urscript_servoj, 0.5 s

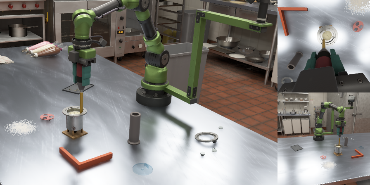R joints -15 28 1 75 -28 92 -25, 460 134 217, 1 0 -100, 25 -97 0, 36. Camera 1037 1230 657, -57 -74 -36, -81 59 6
servoj([-0.2693, 0.4854, 0.0222, 1.3125, -0.4842, 1.5975, -0.4317])
rq_move(159)

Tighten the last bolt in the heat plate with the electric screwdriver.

servoj([-0.2741, 0.4843, 0.0231, 1.3180, -0.4820, 1.5882, -0.4218])
rq_move(186)
